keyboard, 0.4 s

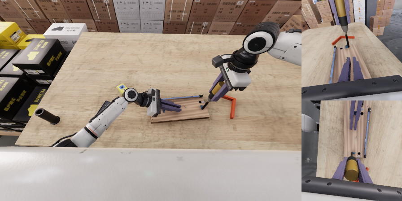R 280 435 293, -1 100 0, 1 0 100, 34. L 141 543 282, 90 43 -1, -1 0 -100, 9. Base. Camera 596, 0 86 52, 100 0 0

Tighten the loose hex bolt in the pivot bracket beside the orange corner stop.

R> x10
